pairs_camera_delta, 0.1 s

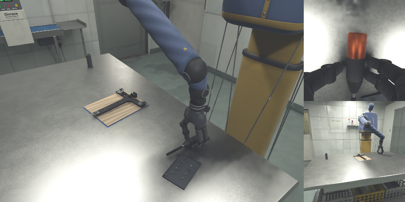R 181 177 919, 1 84 54, 55 45 -70, 42, tips 0 -33 176, 15 33 179, -15 31 178. Base. Camera 669, 0 -84 -54

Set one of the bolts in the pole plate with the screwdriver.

position x=+0 y=+0 z=+0 grip=-1 thumb thumb_x=+0 thumb_y=+0 thumb_z=+0 index index_x=+0 index_y=-1 index_z=+0 middle middle_x=+0 middle_y=+0 middle_z=+0 | base forward=+0 left=+0 turn_left=+0.0
